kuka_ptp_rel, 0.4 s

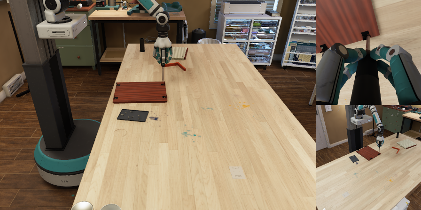R joints 8 52 81 -1 45 -28, 681 -88 926, 1 -2 -100, 93 37 0, 26, tips 0 -20 146, 17 -6 146, 12 16 146, -13 19 146, -21 -7 146. Torso joints 780. Base. Camera 683 -1569 1505, -2 86 -52, 100 2 0

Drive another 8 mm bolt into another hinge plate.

PTP_REL {A1 0.03, A2 0.75, A3 0.14, A4 -0.24, A5 -1.07, A6 0.16}
GRIP(10.7)
SET_little({little_x -1.0, little_y 0.0, little_z 1.0})
